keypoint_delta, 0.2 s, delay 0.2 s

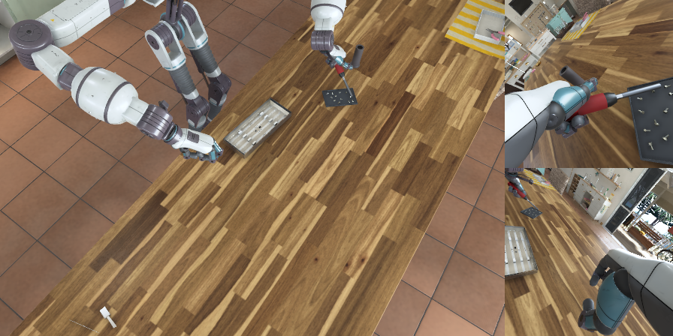R -169 1185 745, 0 100 0, 100 0 -8, 17, tips 25 32 133, 26 85 135, 9 55 93. L 364 1416 1388, -15 99 6, -81 -9 -57, 0, tips 83 -118 98, 32 -40 87, 8 -40 76. Base. Camera 1469, 0 86 51, 100 0 0

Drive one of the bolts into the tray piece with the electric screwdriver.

R500500500t500500500i500500500m500499500 L550501519491497508496499499t500501501i500498492m499493493 B500500500
